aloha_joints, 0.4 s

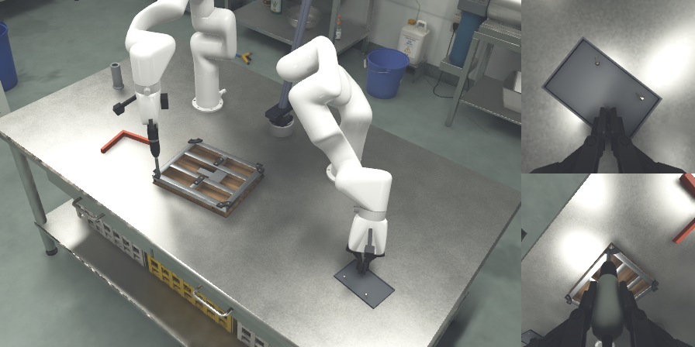R joints 26 8 -1 106 0 65 67, 525 -114 995, 0 0 -100, -67 -75 -1, 31. L joints 43 43 -75 145 104 36 -85, 396 602 792, 37 21 -91, 49 -87 0, 6. Camera 1370 960 1989, -60 -46 -66, -63 78 3
[0.754, 0.742, -1.304, 2.539, 1.817, 0.636, -1.485, 0.07, 0.446, 0.137, -0.014, 1.859, 0.008, 1.143, 1.161, 0.35]

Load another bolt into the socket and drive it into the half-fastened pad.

[0.897, 0.679, -1.403, 2.578, 1.723, 0.584, -1.388, 0.00, 0.446, 0.123, -0.012, 1.829, 0.007, 1.182, 1.164, 0.00]
